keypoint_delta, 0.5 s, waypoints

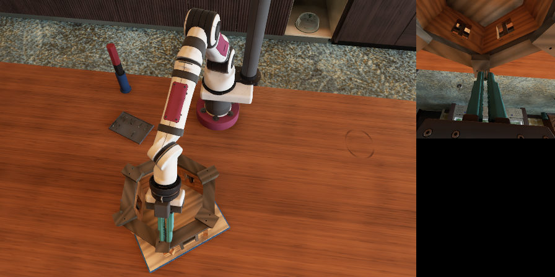R -101 732 174, -6 87 -48, 99 0 -13, 6. Camera 936, 0 85 53, 100 0 0

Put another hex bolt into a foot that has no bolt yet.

R500509500485500502515500498
